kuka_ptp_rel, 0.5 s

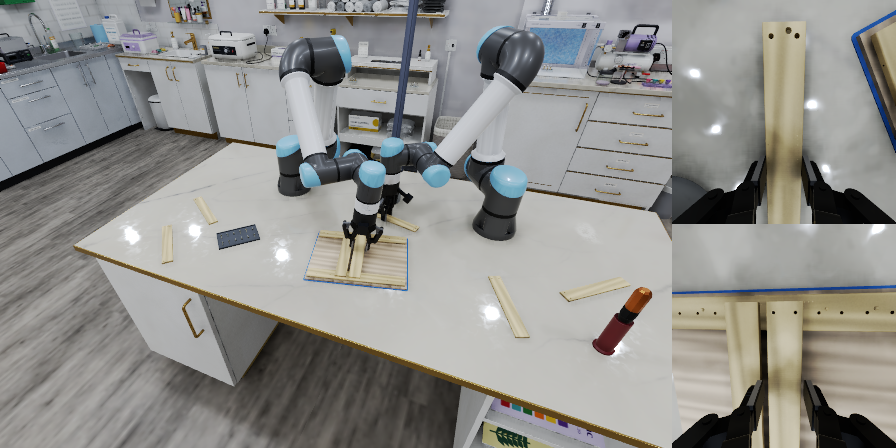R joints 41 20 113 130 96 28, 374 3 47, 2 -12 -99, -23 97 -12, 42. L joints 58 6 138 145 90 -46, 143 31 27, 0 0 -100, 97 -25 0, 36. Camera 1223 292 805, -73 -32 -60, -39 92 -3

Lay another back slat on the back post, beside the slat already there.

R: PTP_REL {A1 -0.50, A2 -5.50, A3 0.13, A4 -1.22, A5 -1.02, A6 3.30}
L: PTP_REL {A1 -3.78, A2 -8.61, A3 -0.33, A4 -7.99, A5 -2.81, A6 -1.27}
L: GRIP(32.1)
